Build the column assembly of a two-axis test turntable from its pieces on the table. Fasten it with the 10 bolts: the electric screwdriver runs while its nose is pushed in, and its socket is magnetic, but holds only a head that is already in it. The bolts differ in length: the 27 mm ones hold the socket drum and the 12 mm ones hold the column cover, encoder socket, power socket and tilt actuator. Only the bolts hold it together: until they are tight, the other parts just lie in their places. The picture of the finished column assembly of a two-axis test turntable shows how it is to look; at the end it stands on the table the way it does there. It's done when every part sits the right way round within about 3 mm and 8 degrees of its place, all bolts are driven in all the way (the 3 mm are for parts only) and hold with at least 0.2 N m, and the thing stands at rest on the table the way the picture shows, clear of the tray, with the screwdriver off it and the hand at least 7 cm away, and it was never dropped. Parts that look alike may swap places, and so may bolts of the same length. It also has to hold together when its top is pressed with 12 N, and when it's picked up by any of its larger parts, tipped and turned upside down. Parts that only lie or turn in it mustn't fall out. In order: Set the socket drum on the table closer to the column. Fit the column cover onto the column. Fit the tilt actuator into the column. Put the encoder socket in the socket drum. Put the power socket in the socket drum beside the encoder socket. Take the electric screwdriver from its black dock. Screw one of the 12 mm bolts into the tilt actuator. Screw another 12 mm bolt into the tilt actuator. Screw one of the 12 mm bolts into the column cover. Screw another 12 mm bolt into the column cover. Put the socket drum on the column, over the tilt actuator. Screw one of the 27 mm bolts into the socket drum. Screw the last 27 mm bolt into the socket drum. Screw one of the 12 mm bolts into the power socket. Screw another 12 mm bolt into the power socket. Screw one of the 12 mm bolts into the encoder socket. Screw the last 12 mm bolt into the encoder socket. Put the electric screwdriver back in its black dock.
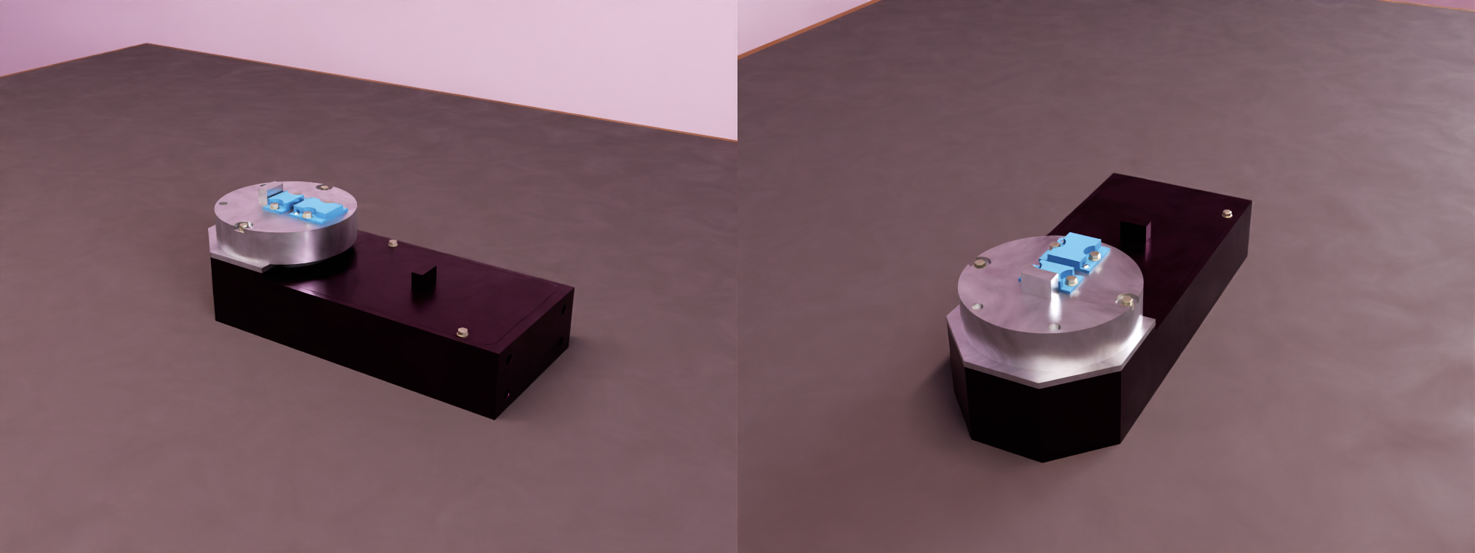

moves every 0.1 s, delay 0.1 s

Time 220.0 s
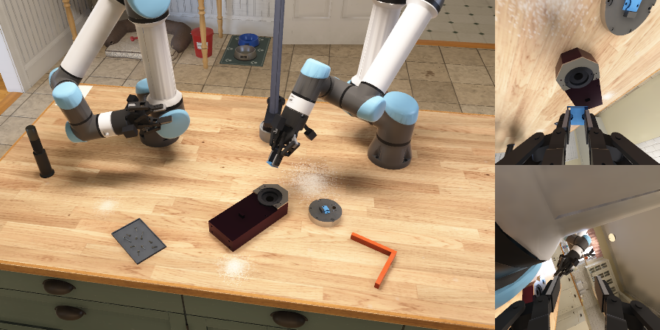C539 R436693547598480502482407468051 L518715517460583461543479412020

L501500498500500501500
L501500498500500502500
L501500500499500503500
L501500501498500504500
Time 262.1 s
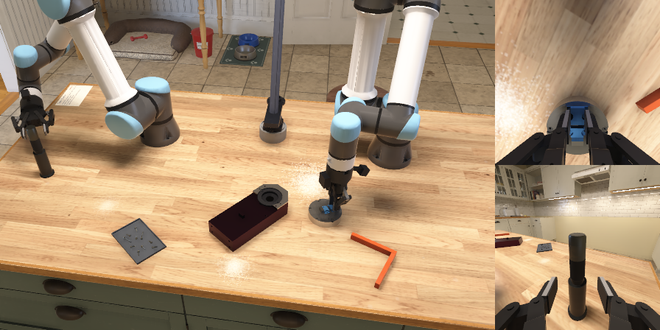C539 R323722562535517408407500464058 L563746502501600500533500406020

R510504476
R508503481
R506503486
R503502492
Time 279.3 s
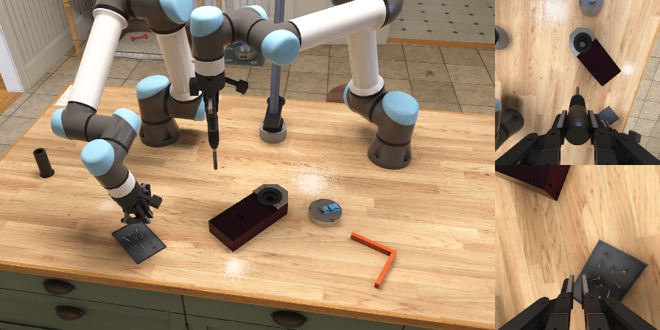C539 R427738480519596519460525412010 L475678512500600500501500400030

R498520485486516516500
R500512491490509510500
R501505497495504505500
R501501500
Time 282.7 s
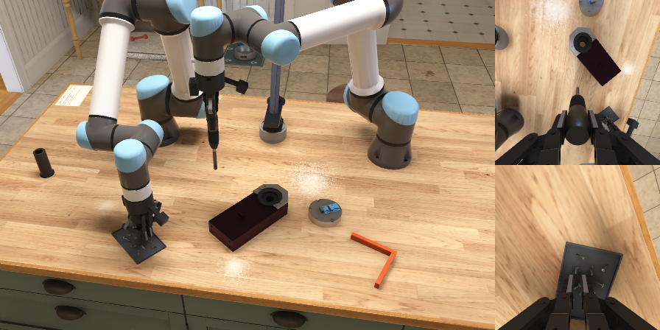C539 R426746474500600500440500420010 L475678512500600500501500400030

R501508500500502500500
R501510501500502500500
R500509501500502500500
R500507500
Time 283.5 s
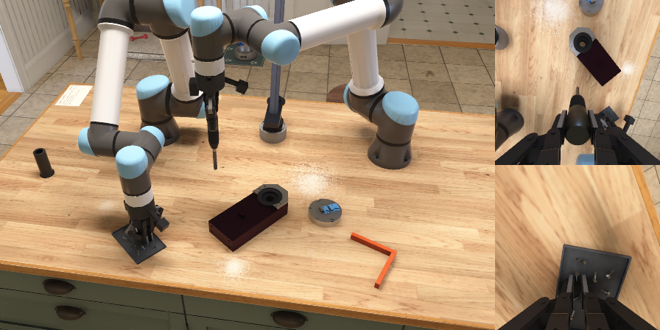C539 R427751474500600500438500422010 L475678512500600500501500400030

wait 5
R500501499
hold
R501501500
hold
hold
R500501500
hold
R500501500500500500495
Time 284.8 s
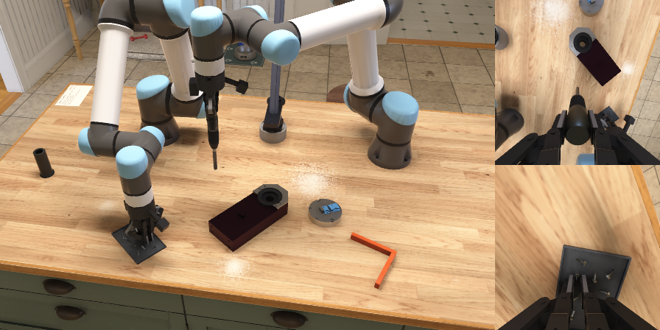C539 R427751474500600500438500422010 L475678512500600500501500400030

R500501500500500500495
R500501500500500500495
hold
hold
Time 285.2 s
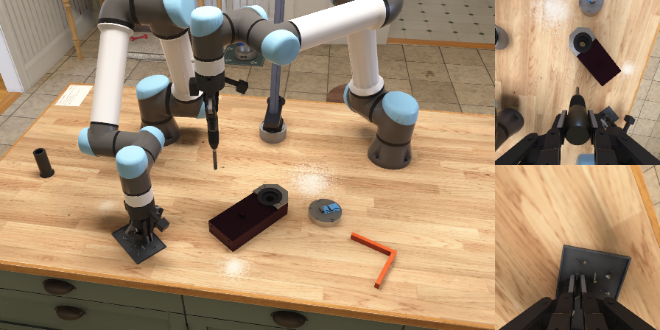C539 R427751474500600500438500422002 L475678512500600500501500400030

R500497500
R501493500
R500489500
R499488500
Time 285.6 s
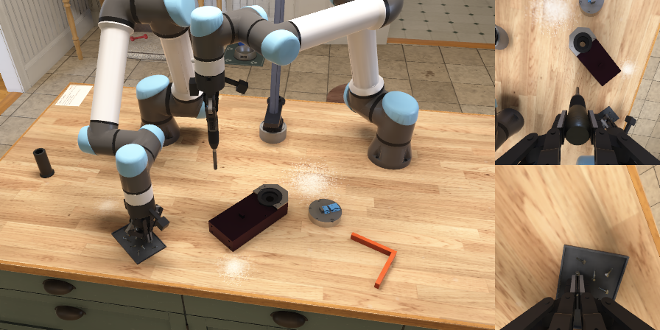C539 R427749474500600500438500422002 L475678512500600500501500400030

R499492500
R500497500
hold
R500500500
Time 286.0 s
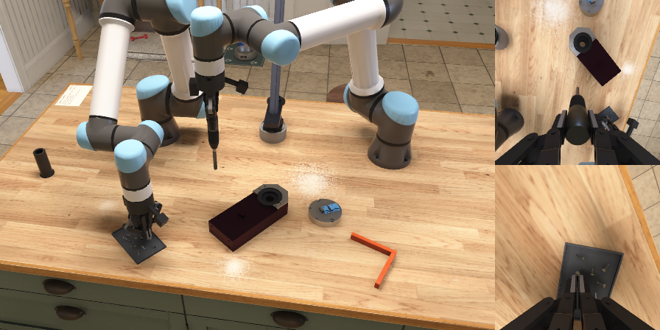C539 R427746474500600500438500422002 L475678512500600500501500400030

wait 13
R501498500501499499500 L501501500
R503492502502497498500 L501504500
R507489506505492494500 L500506500
R515491513510483487500 L500507500
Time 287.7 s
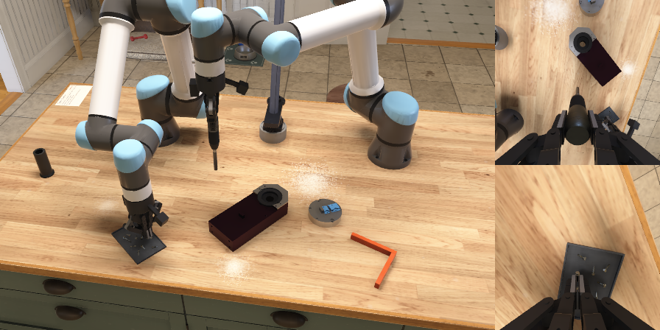C539 R427745475501600502439502421002 L475679512500600500501500400030

R521493518513477480500 L500505499
R524491520514475475500 L500502499
R526489521512475471500
R528487522509477468500
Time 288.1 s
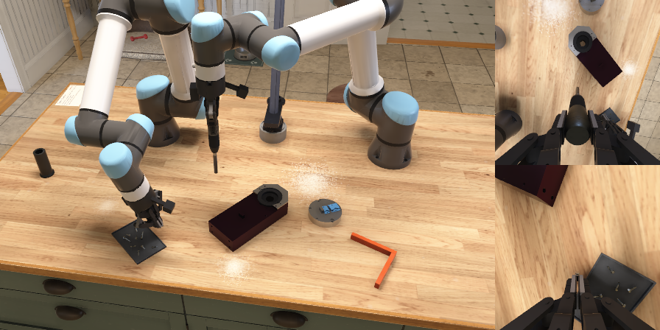C539 R435741482523595522470528409002 L475681512500600500501500400030

R528488522507480466500
R528489522504484464500
R529489522501488462500
R529489522498492463500
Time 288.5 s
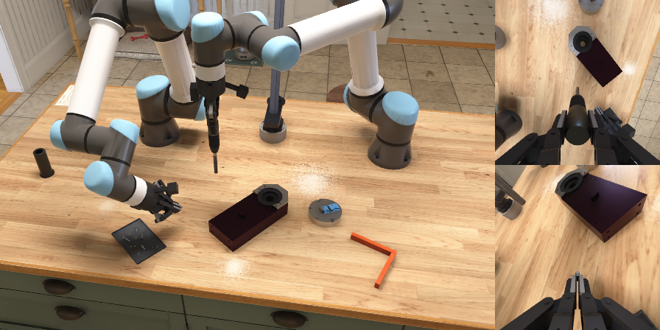C539 R448736492555572542517540410002 L475681512500600500501500400030

R531488523496496462500
R533487524493501462500
R531489522492505468500
R528492517494506477500
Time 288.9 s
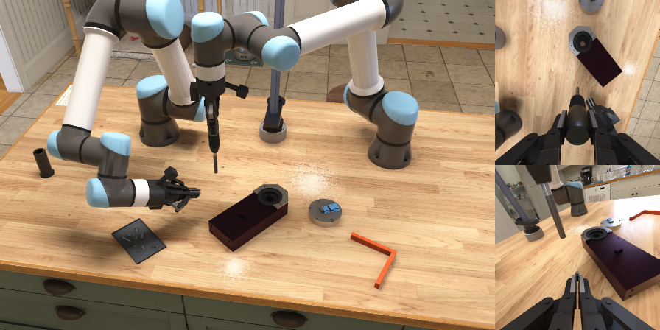C539 R461730502583536543540516410002 L475681512500600500501500400030

R523495512496505486500
R517498509498502493500
R511499506500501497500
R505500503
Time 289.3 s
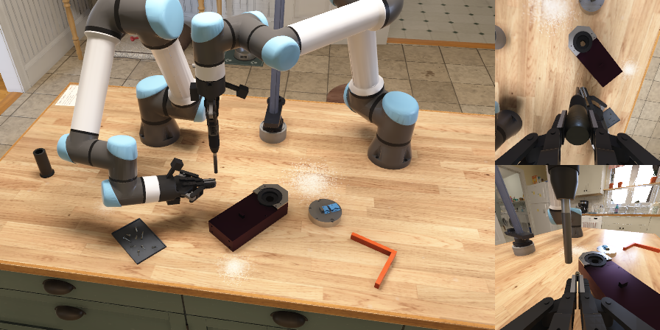C539 R472728508592519535536500407002 L475681512500600500501500400030

hold
hold
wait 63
L500500500
L501502497
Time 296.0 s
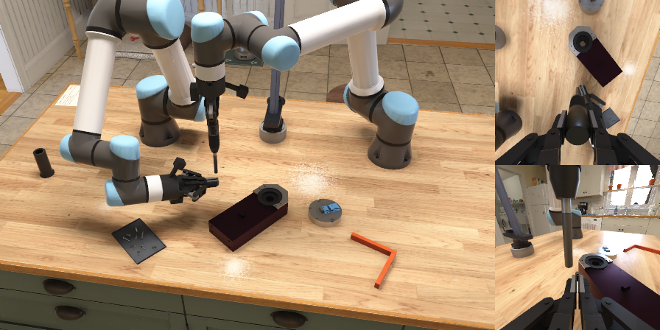C539 R473728508592518535535500407002 L475681512500600500501500400030

L502505493
L502506492
L501505494
L500502497
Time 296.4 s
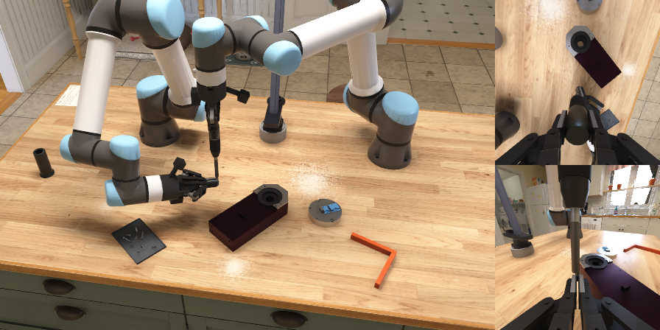C539 R473728508592518535535500407002 L476684510500600500501500400030

L500501499
R500499500
L501500500
hold
hold
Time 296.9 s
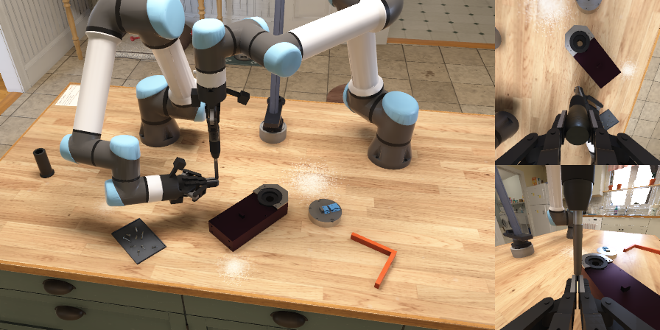C539 R473728508592518535535500407002 L476684509500600500501500400030

L500501501
L500501501500499500500
L499501501500493500500
L499501499500486500500
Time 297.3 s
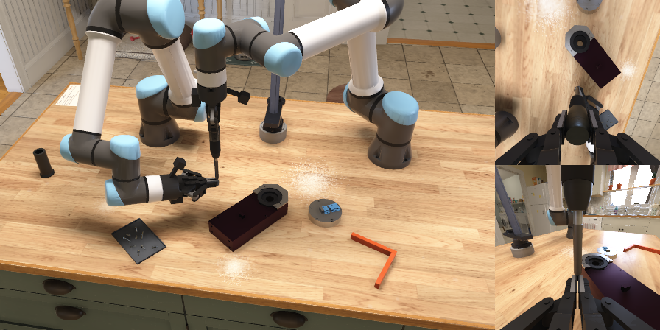C539 R473728508592518535536500407002 L476684509500600500504500400030

L500502499500482500500
L501502499500481500500
L502501500500481500500
L502501500500480500500
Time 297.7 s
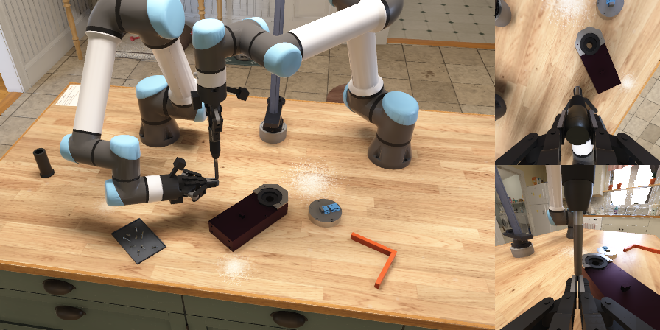C539 R473728508592518535535500407002 L476684509500600500530500405030

L501502500500480500500
L500502501500482500500
L500501501500482500500
L499501501500481500500
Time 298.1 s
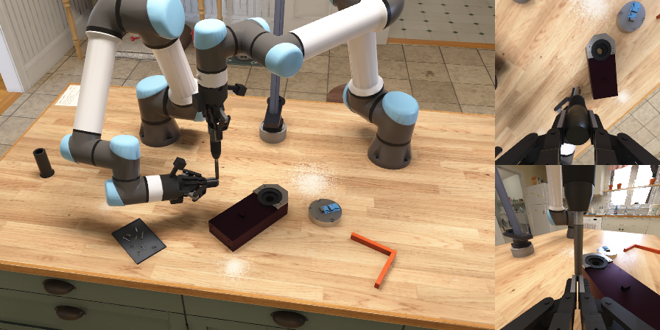C539 R473728508592518535536500407002 L476684509500600500556500417030

L499501500500481500500
L499501499500481500500
L500501499500481500500
L500501499500481500500
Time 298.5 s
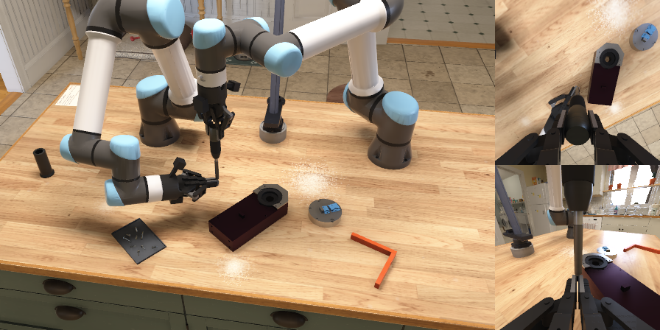C539 R473728508592518535535500407002 L476684509500600500578500438030

L500501500500481500500
L500501500500481500500
L500502500499481500500
L500502500499481500500
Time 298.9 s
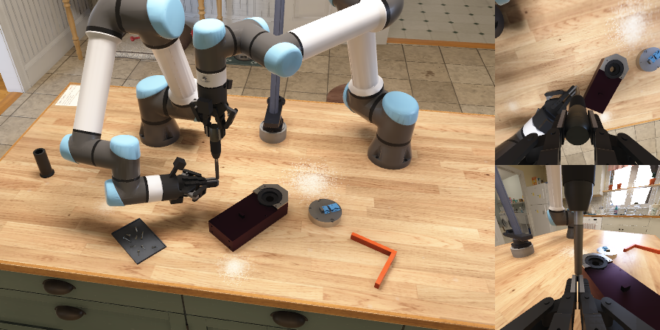C539 R473728508592518535535500407002 L476684509500600501593500463030

L499501500500481500500
L499501500500482500500
L499501500500481500500
L499501500500480500500
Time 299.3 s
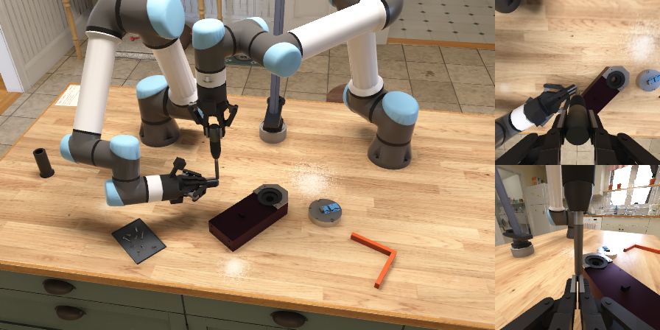C539 R473728508592518535535500407002 L476684509500600500600500491030

L499501499500481500500
L499501499499483500500
L500501500
L500501501500501500500
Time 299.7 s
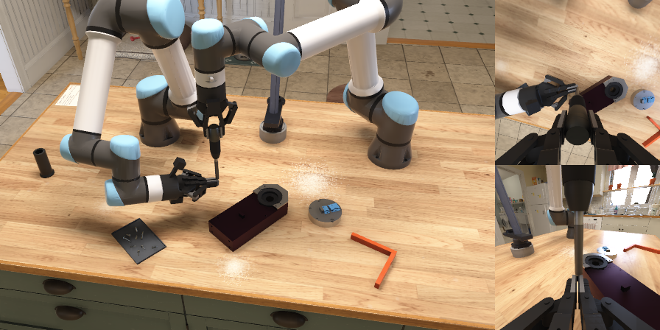C539 R473728508592518535535500407002 L476684509500600500598500518030

hold
L500502500500502500500
hold
hold
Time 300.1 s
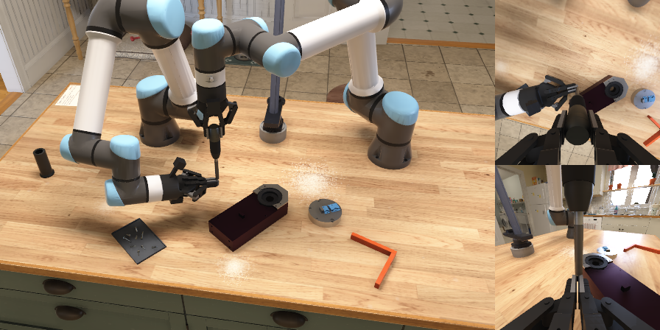C539 R473728508592518535536500407002 L476684509500600500599500515030

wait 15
L499501500
L499500500
L499498501
hold
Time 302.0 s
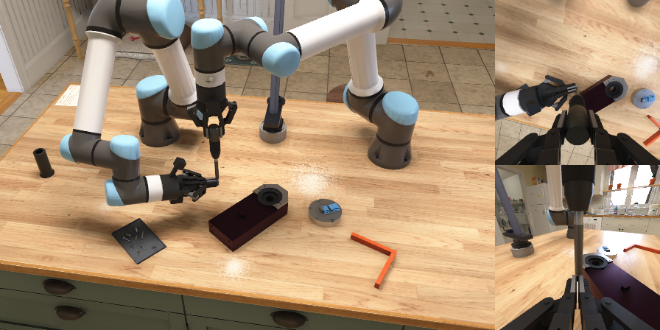C539 R473728508592518535535500407002 L476684509500600500599500515030

L500500500
hold
R500500500
hold
L500501501
hold
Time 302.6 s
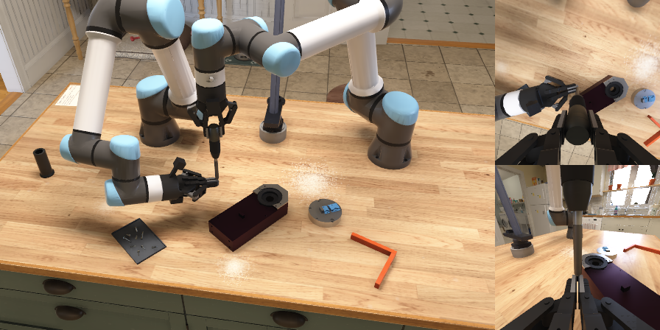C539 R473728508592518535535500406002 L476684509500600500599500514030

hold
L500501501500507500500
L500501500500515500500
L500501500500519500500
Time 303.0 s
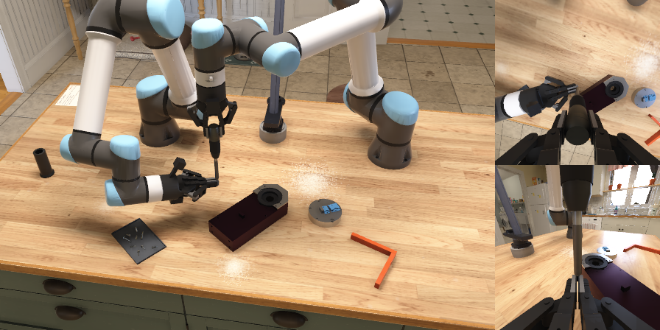C539 R473728508592518535535500407002 L476684510500600500599500510030

L501501499500519500500
L502501499500519500500
L502501500500519500500
L501501500500518500500
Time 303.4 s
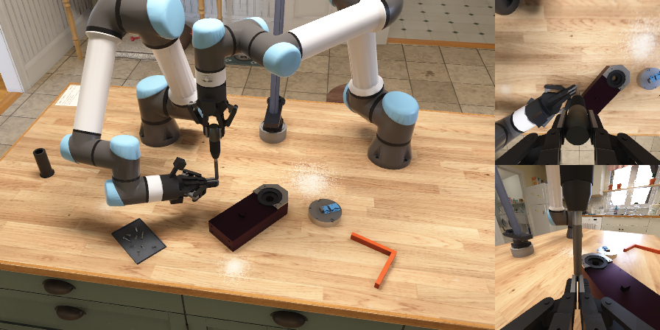C539 R473728508592518535535500406002 L476684510500600500598500481030

L500501500500519500500
L500501500500519499500
L500500500500519500500
L500500500500519500500
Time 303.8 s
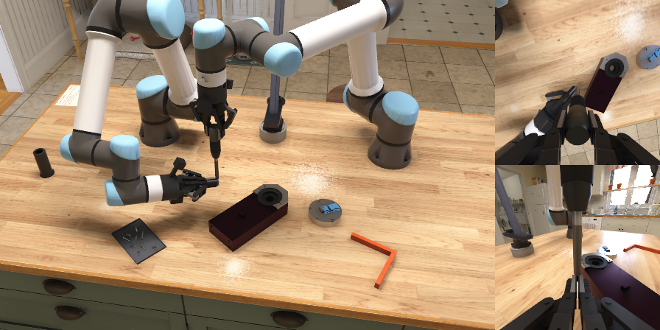C539 R473728508592518535535500406002 L476684510500600500589500454030

L500500499500519500500
L500501499500519500500
L501501499500518500500
L501500500500518500500
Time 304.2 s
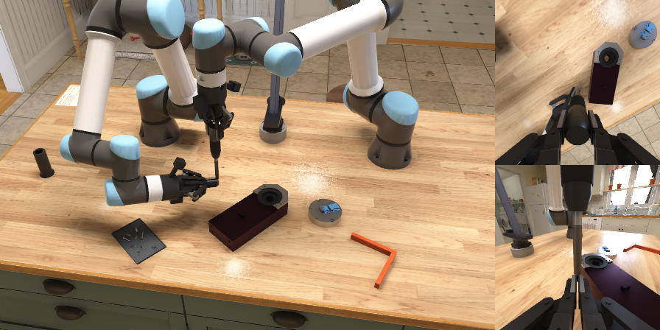C539 R473728508592518535535500406002 L476684509500600500571500430030

L501500500500519500500
L500500500500519500500
L500500500500519500500
L500500500500519500500
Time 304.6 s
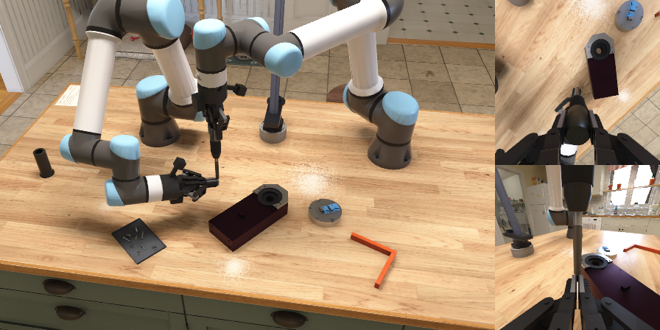C539 R473728508592518535535500406002 L476684509500600501548500412030

L500500500500519500500
L500501500500519500500
L500500499500519500500
L500500499500519500500
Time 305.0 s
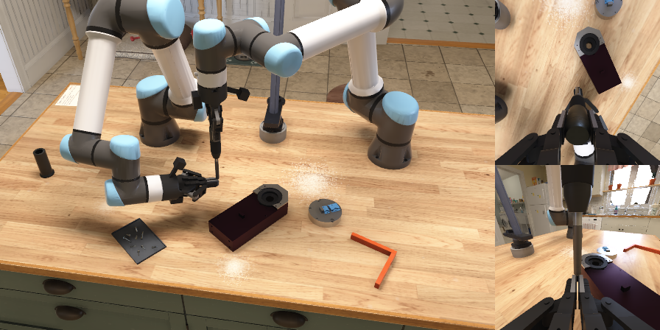C539 R473728508592518535535500407002 L476684509500600500521500402030

L500500499500517500500
L500500500
L500499501499499500500
L500499501499496500500
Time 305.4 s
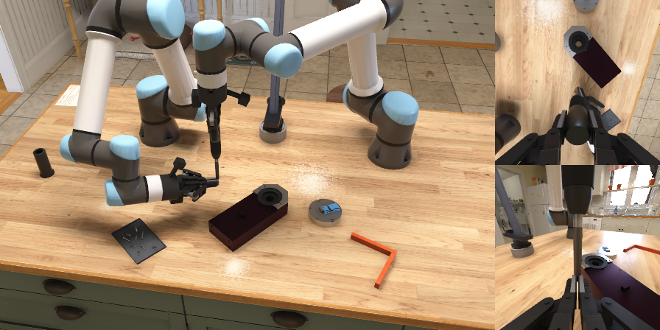C539 R473728508592518535535500406002 L476685509500600501498501400030

hold
hold
hold
hold
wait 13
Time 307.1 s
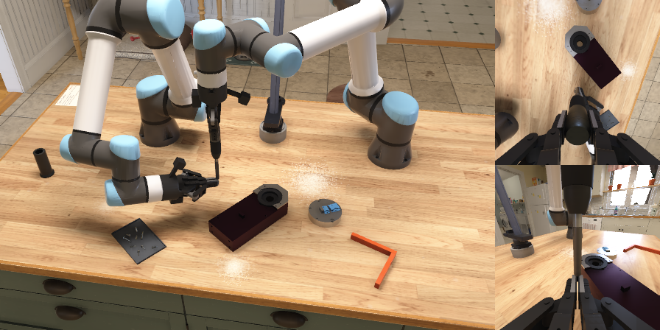C539 R473728508592518535535500406002 L476685509500600500501500400030

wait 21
R500500500500500500504
hold
R497500499 L501497500
R492499498499500500500 L502492500500499500500
